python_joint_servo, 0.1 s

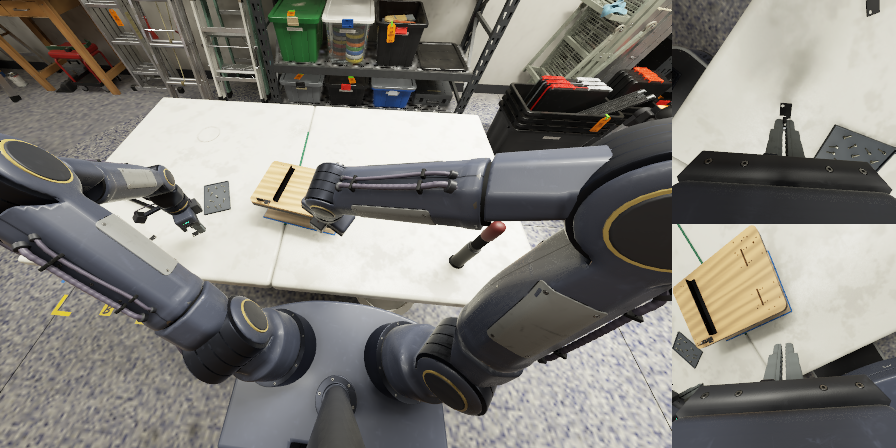R joints -46 25 9 112 -38 50 107, 344 61 207, 32 10 -94, -46 -85 -25, 4. L joints 39 25 0 99 -22 46 -76, 370 487 60, 0 0 -100, 77 63 -1, 4. Torso joints 455. Base. Camera 40 8 694, 52 5 -85, 10 -100 0
right.servo_j([-0.803, 0.436, 0.162, 1.961, -0.657, 0.866, 1.872])
right.gripper.move(0.004)
left.servo_j([0.689, 0.432, 0.001, 1.726, -0.379, 0.798, -1.330])
left.gripper.move(0.004)
torso.move(0.455)
base.move(0.000, 0.000, 0.000)

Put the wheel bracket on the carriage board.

right.servo_j([-0.803, 0.436, 0.162, 1.961, -0.658, 0.865, 1.873])
right.gripper.move(0.007)
left.servo_j([0.566, 0.420, -0.031, 1.683, -0.359, 0.876, -1.058])
left.gripper.move(0.000)
